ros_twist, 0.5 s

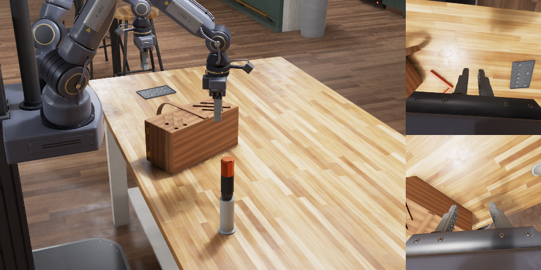R 477 -318 994, 0 1 -100, -40 -92 -1, 62. L 394 231 971, 1 0 -100, 0 100 0, 17. Base. Camera -80 -1768 1673, 30 85 -44, 94 -33 -1

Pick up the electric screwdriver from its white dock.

right_twist: {linear: {x: -0.063, y: -0.232, z: 0.027}, angular: {x: 0.00, y: 0.00, z: 0.06}}
right_gripper: {position: 0.062}
left_twist: {linear: {x: 0.000, y: 0.000, z: 0.000}, angular: {x: 0.00, y: 0.00, z: 0.00}}
left_gripper: {position: 0.017}
cmd_vel: {linear: {x: 0.000, y: 0.000}, angular: {z: 0.000}}
